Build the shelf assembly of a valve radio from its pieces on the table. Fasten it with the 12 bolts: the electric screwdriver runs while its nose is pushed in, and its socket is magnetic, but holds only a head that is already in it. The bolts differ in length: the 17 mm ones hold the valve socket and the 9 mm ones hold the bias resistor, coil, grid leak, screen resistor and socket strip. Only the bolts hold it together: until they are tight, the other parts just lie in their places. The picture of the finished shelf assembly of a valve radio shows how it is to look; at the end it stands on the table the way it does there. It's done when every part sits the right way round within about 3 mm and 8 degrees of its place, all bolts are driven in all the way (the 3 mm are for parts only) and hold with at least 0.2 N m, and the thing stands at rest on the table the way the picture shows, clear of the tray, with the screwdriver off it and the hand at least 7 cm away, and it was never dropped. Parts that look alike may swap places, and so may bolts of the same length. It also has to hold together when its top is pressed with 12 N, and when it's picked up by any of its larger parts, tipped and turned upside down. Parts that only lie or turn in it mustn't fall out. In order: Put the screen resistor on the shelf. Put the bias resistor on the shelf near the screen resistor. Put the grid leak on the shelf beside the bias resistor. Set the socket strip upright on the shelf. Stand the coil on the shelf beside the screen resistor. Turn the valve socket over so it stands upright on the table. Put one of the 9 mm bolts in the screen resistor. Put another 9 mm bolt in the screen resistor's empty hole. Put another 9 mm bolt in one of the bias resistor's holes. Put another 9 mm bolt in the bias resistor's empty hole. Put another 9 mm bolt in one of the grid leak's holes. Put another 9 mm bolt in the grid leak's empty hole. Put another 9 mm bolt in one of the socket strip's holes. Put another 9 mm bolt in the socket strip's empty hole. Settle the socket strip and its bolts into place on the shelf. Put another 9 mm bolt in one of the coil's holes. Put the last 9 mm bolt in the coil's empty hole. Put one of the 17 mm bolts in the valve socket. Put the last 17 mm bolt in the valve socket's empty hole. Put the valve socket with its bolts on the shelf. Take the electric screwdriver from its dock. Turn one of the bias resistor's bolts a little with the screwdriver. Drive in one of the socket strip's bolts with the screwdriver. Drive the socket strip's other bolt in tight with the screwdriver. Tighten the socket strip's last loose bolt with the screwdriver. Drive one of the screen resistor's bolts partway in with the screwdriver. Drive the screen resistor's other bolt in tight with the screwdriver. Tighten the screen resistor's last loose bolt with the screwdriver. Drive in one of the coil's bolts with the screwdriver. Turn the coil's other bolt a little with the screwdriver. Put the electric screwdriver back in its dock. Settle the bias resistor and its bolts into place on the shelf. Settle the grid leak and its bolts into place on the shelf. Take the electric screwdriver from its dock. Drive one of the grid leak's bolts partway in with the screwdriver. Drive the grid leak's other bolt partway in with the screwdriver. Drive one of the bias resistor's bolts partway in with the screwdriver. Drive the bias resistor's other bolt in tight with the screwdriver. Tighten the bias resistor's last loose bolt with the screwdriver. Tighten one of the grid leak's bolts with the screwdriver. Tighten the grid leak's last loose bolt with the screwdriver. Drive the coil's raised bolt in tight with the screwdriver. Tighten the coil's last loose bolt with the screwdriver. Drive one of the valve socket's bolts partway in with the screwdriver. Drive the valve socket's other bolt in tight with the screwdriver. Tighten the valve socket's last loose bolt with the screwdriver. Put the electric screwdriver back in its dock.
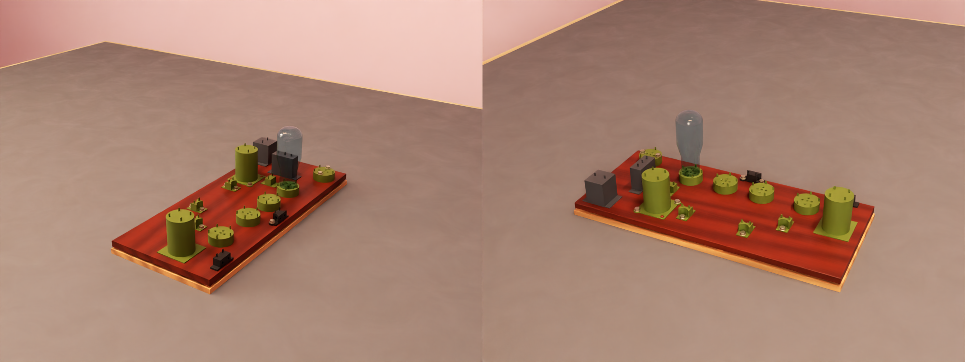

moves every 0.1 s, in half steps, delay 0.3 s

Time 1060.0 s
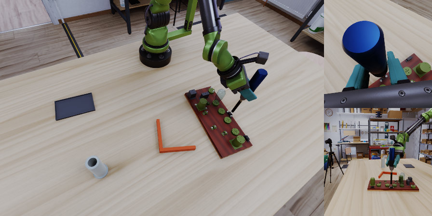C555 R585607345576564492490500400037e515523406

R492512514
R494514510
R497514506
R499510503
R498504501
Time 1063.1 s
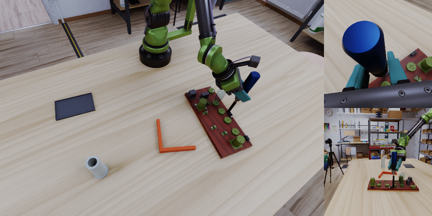C555 R583613348576564493490500400037e515523405

hold
R503506501
R503508501
R501508502
hold
hold
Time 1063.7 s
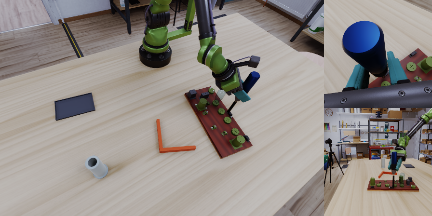C555 R583613348576564493490500400037e515523404

hold
R503506501
hold
hold
hold
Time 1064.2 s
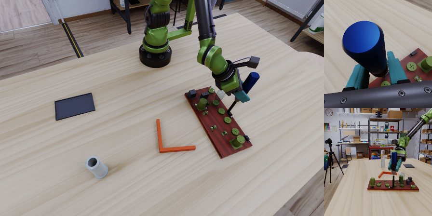C555 R583613348576564493490500400037e515523404

hold
hold
hold
hold
hold
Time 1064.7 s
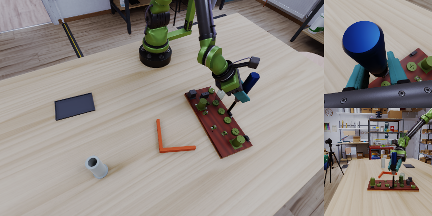C555 R583613348576564493490500400037e516524404

hold
R501502502
R501498502
R501498502
hold
